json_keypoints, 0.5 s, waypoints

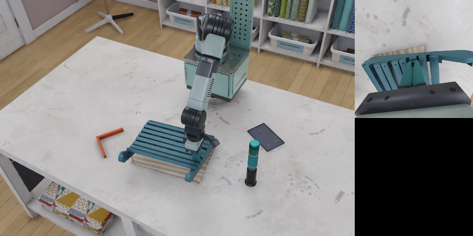R 506 169 113, -3 0 -100, 99 13 -3, 5. Camera 1338 677 1272, -59 -41 -69, -51 85 -7
{"arm": {"points": [508.9, 168.8, 232.8, 493.1, 167.0, 113.2, 518.1, 170.3, 112.5]}}

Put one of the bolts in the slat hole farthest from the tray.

{"arm": {"points": [508.8, 168.8, 232.9, 485.6, 166.0, 113.5, 525.5, 171.3, 112.4]}}
